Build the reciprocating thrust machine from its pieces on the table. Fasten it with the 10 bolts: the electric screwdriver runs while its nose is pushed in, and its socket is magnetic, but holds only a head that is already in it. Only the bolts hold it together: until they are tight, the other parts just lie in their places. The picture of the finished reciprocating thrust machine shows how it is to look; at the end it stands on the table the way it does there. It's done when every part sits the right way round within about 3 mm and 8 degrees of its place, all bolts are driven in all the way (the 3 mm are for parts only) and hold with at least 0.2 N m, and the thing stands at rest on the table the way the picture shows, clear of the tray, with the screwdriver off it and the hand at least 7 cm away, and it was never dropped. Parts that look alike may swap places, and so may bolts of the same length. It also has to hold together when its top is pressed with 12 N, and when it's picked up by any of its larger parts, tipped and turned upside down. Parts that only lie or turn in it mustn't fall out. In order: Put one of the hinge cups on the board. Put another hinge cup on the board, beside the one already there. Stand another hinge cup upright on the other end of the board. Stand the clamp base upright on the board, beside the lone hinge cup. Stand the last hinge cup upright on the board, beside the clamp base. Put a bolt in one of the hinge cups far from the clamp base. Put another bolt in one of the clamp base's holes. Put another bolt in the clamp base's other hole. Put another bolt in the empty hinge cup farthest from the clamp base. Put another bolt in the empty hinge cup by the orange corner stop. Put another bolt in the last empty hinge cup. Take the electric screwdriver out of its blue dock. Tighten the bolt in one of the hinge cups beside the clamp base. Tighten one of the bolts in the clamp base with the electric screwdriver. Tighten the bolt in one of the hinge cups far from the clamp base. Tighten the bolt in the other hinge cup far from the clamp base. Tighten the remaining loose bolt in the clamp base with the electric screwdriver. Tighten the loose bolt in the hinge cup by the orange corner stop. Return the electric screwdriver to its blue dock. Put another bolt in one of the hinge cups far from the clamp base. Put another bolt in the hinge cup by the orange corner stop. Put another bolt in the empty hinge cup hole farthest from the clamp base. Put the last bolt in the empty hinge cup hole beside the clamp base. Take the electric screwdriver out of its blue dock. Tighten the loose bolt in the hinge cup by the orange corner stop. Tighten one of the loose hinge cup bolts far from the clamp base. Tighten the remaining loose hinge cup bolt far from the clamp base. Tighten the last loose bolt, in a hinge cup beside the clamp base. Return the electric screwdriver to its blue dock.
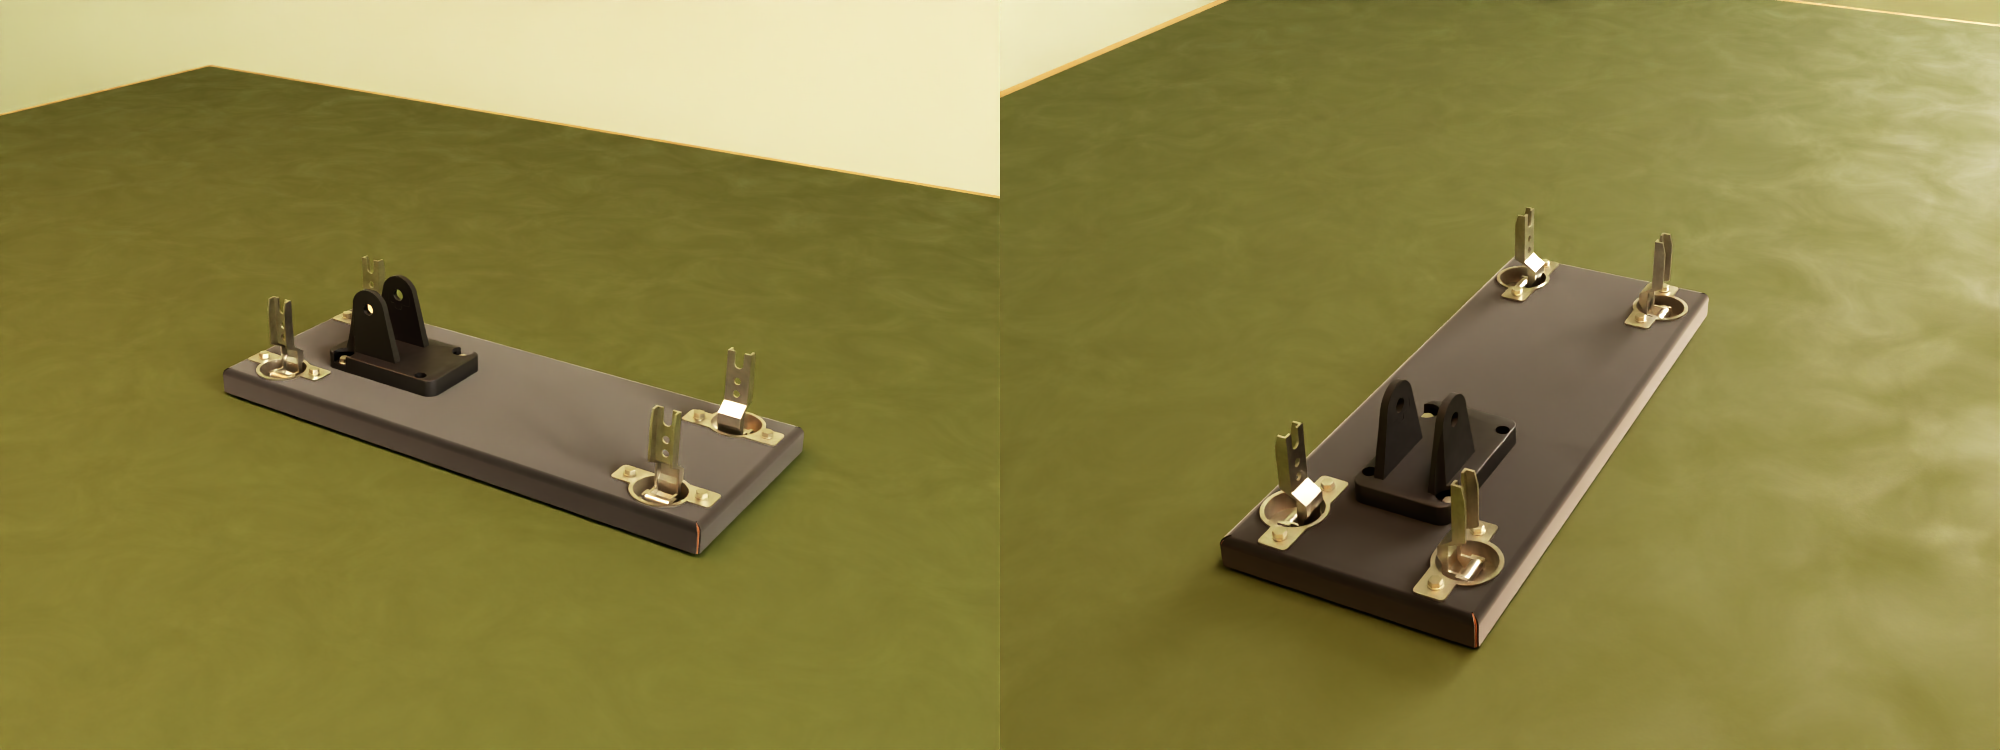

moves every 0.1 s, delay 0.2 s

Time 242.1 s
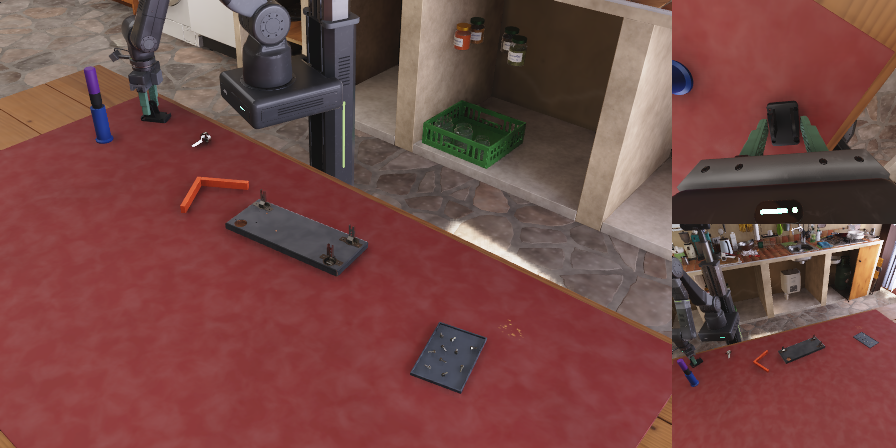C536 R369738719500600501522499598047e398591715

R501500500500500500460
R500499500500500500460
R500499501500500500460
R501500501500500500469
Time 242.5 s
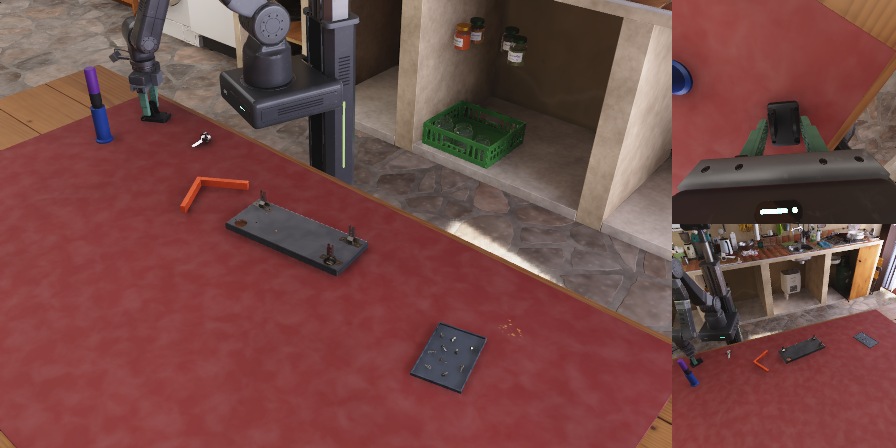C536 R369738719500600501522499598031e398591715

hold
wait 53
R501499500
R501496500
R501491500
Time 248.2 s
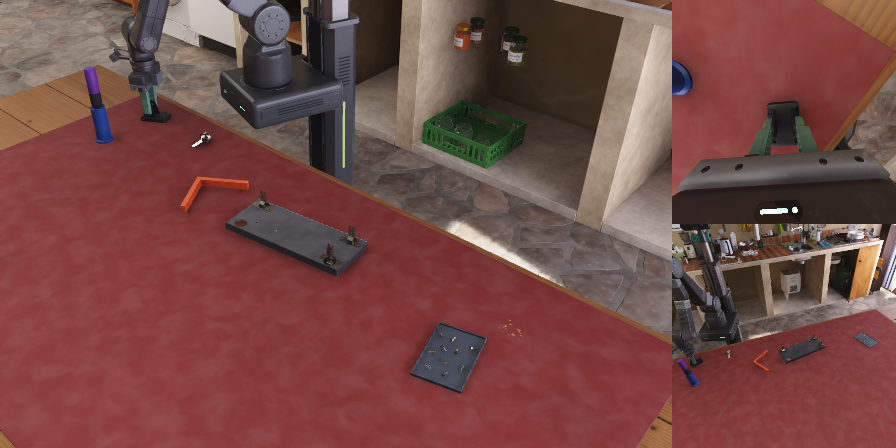C536 R369738719500600501522499598030e398591715

R501485499
R502479497
R506475492
R511475486500501500500
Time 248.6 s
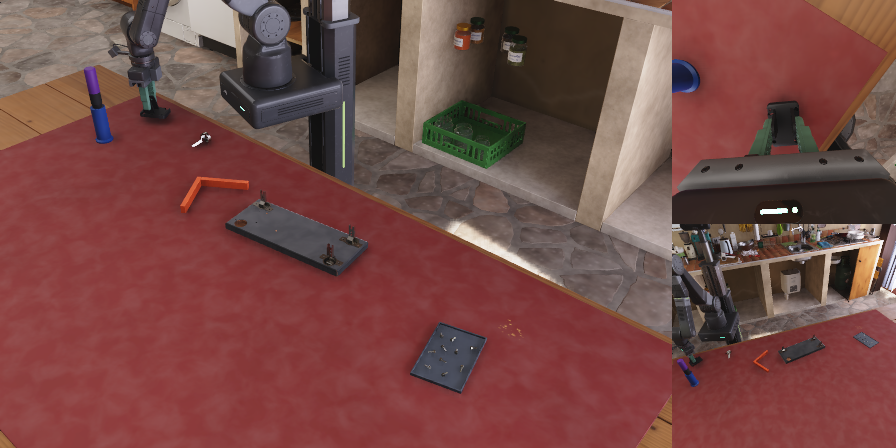C536 R370733719500600501522499598030e401589716

R517478478500502500500
R522482471499503500500
R526487465499503500500
R528490462500503499500
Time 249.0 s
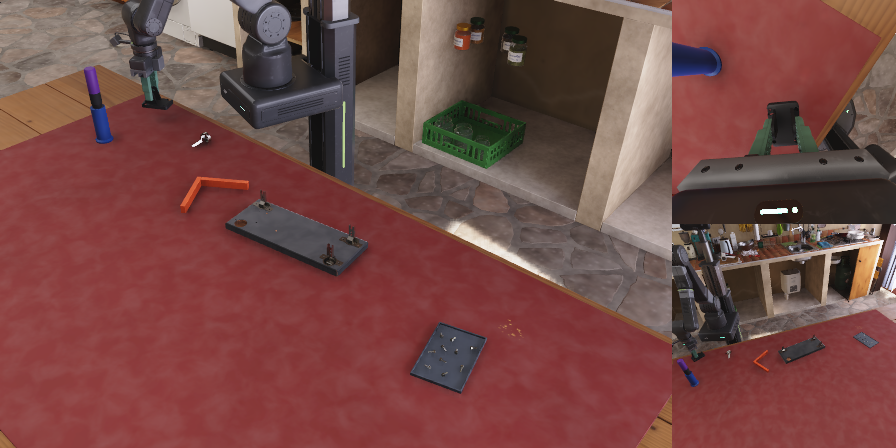C536 R376722709499600501524499597030e417581717

R529491460500503499500
R529491459499504500500
R529491459499504500500
R529492459499503499500
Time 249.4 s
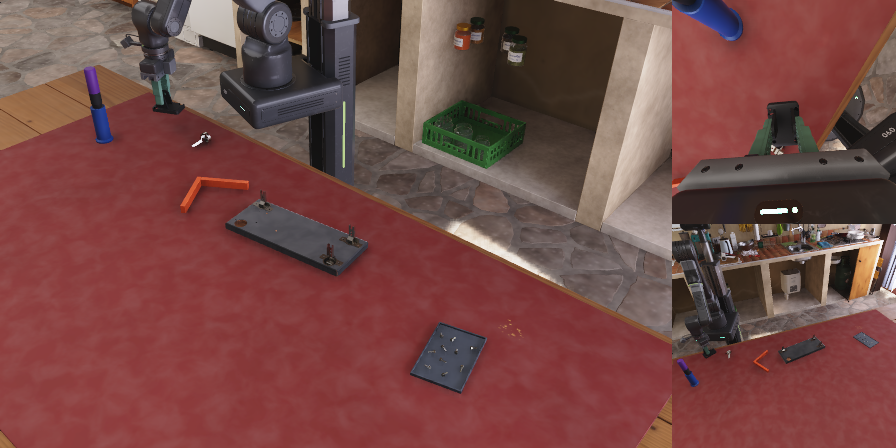C536 R387719694499600502528499596030e426579714

R529493459499503499500
R529495460499503499500
R529495459499503499500
R529495459499504499500
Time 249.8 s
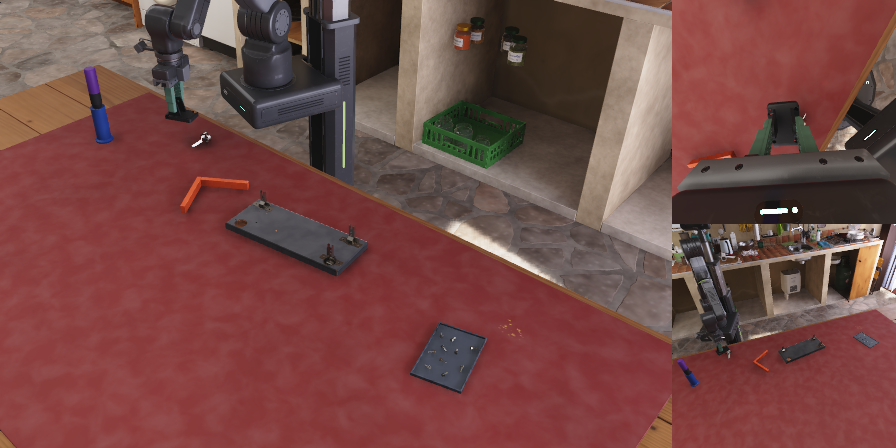C536 R400715675499600501533499594030e435578710

R529496460499504500500
R529497460500503500500
R528498459500503499500
R528499459499504499500
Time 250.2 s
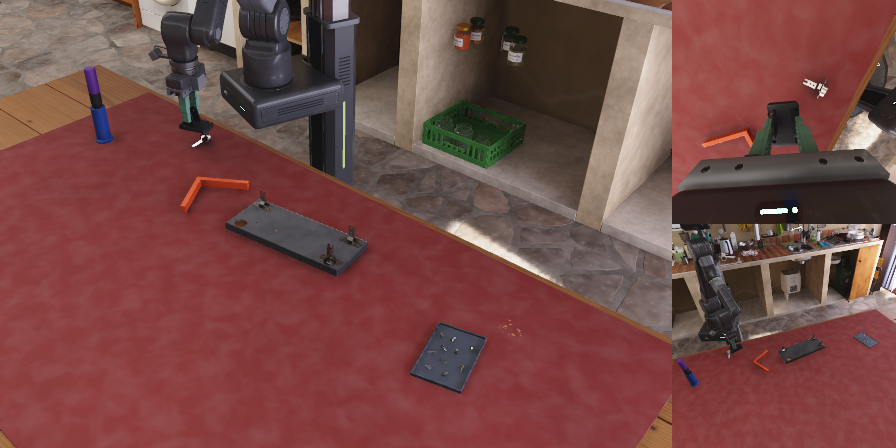C536 R413713657499600501538500592030e442580704

R528499459499503500500
R529500460499503500500
R529501461500504499500
R528501460499503499500
